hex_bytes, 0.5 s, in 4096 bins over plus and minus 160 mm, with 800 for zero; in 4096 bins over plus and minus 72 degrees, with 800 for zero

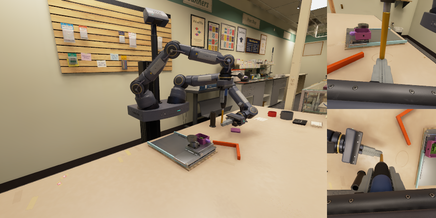R 355 171 866, -2 100 0, -73 -1 -68, 32. L 363 325 870, -92 22 -32, -33 0 95, 0. Base. Camera 1163, -1 24 97, 100 4 0

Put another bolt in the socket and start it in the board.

7FB7F97F7800800800CCD7FB803801807805801E1B800800800
